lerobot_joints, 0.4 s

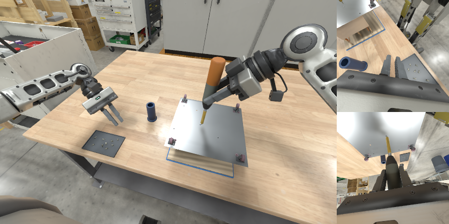R joints 63 29 -49 99 92 -83 -31, 451 -10 254, -2 67 -74, -100 -4 0, 34. L joints 45 63 -52 82 -64 92 -124, 393 299 107, -26 -65 -71, -74 60 -28, 13. Torso joints 393. Base. Head 16 46. Camera 118 22 508, 67 19 -72, 27 -96 0
{"right_j1.pos": 63.5, "right_j2.pos": 28.7, "right_j3.pos": -49.4, "right_j4.pos": 98.5, "right_j5.pos": 91.8, "right_j6.pos": -82.8, "right_j7.pos": -31.5, "right_grip.pos": 31, "left_j1.pos": 45.1, "left_j2.pos": 63.1, "left_j3.pos": -51.7, "left_j4.pos": 81.6, "left_j5.pos": -63.8, "left_j6.pos": 92.0, "left_j7.pos": -124.2, "left_grip.pos": 12, "t1.pos": 393.4, "forward.pos": 0.0, "left.pos": 0.0, "turn_left.pos": 0.0, "pan.pos": 15.6, "tilt.pos": 45.9}

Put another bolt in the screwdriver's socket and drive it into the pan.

{"right_j1.pos": 63.3, "right_j2.pos": 28.8, "right_j3.pos": -49.4, "right_j4.pos": 98.7, "right_j5.pos": 91.8, "right_j6.pos": -82.6, "right_j7.pos": -31.5, "right_grip.pos": 0, "left_j1.pos": 45.8, "left_j2.pos": 66.2, "left_j3.pos": -53.1, "left_j4.pos": 86.5, "left_j5.pos": -74.2, "left_j6.pos": 92.1, "left_j7.pos": -134.1, "left_grip.pos": 12, "t1.pos": 393.5, "forward.pos": 0.1, "left.pos": 0.1, "turn_left.pos": 0.0, "pan.pos": 15.8, "tilt.pos": 45.9}
